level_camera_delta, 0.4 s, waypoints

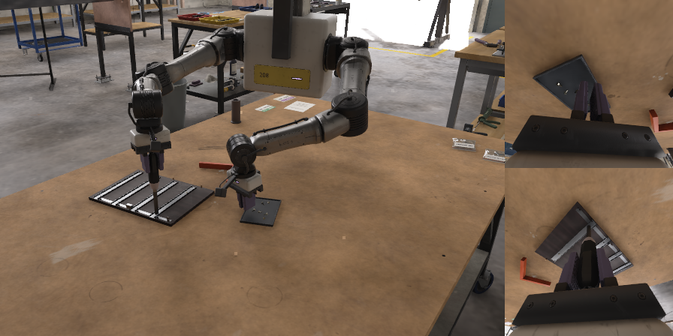R -262 540 1143, 0 100 -1, -87 0 -49, 27. L -3 665 1163, 11 99 9, -66 0 75, 9. Base. Camera 705, 1 43 90, 100 -2 0

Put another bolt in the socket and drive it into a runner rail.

R501501500500500501473 L501502501496500505501 B500500500
